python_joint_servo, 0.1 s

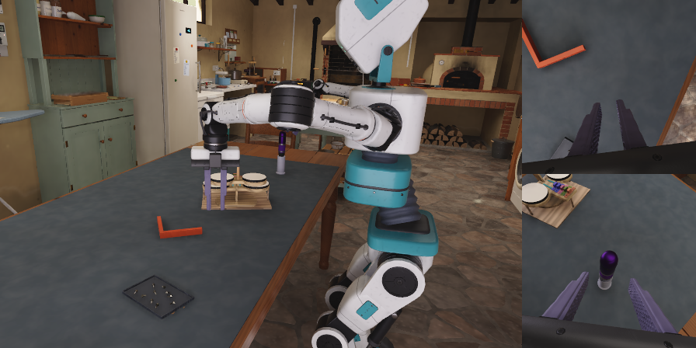R joints 107 85 -102 66 -59 80 115, 476 -560 972, 41 41 -82, 70 -71 -1, 70. L joints 116 58 -121 101 102 -79 153, 459 330 908, 0 0 -100, -91 -42 0, 27. Torso joints 324. Base. Camera 24 1240 1311, 30 -91 -29, -94 -33 4
right.servo_j([1.873, 1.484, -1.789, 1.154, -1.029, 1.392, 2.005])
right.gripper.move(0.070)
left.servo_j([2.025, 1.017, -2.112, 1.760, 1.777, -1.386, 2.665])
left.gripper.move(0.027)
torso.move(0.324)
base.move(0.000, 0.000, 0.000)

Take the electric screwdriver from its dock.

right.servo_j([1.835, 1.487, -1.803, 1.197, -1.013, 1.321, 2.010])
right.gripper.move(0.064)
